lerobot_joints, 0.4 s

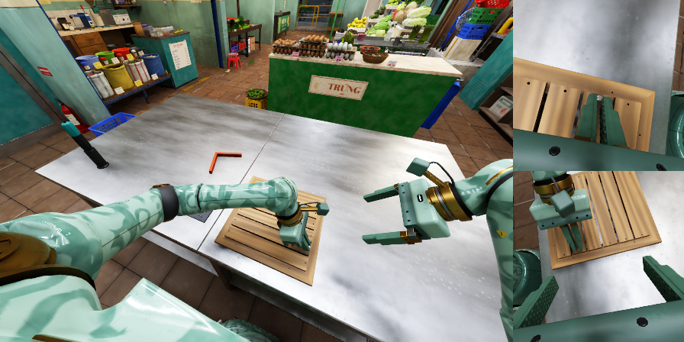R joints 43 27 -19 113 125 -134 12, 460 -137 192, 1 59 -81, 100 -3 -1, 110. L joints 54 24 -69 104 89 -84 4, 404 -25 43, -7 -51 -86, -100 0 8, 6. Torso joints 284. Base. Head 23 46. Camera 162 32 561, 64 27 -72, 39 -92 0
{"right_j1.pos": 43.5, "right_j2.pos": 27.2, "right_j3.pos": -18.5, "right_j4.pos": 113.0, "right_j5.pos": 124.5, "right_j6.pos": -133.9, "right_j7.pos": 12.0, "right_grip.pos": 100, "left_j1.pos": 53.9, "left_j2.pos": 23.7, "left_j3.pos": -68.8, "left_j4.pos": 104.1, "left_j5.pos": 88.9, "left_j6.pos": -84.3, "left_j7.pos": 3.8, "left_grip.pos": 6, "t1.pos": 284.5, "forward.pos": 0.0, "left.pos": 0.0, "turn_left.pos": 0.0, "pan.pos": 23.1, "tilt.pos": 45.6}

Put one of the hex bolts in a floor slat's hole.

{"right_j1.pos": 43.5, "right_j2.pos": 27.2, "right_j3.pos": -18.5, "right_j4.pos": 113.0, "right_j5.pos": 124.5, "right_j6.pos": -133.9, "right_j7.pos": 12.0, "right_grip.pos": 100, "left_j1.pos": 53.7, "left_j2.pos": 23.8, "left_j3.pos": -68.8, "left_j4.pos": 104.3, "left_j5.pos": 88.7, "left_j6.pos": -84.2, "left_j7.pos": 3.8, "left_grip.pos": 18, "t1.pos": 284.5, "forward.pos": 0.0, "left.pos": -0.1, "turn_left.pos": 0.0, "pan.pos": 23.3, "tilt.pos": 45.6}
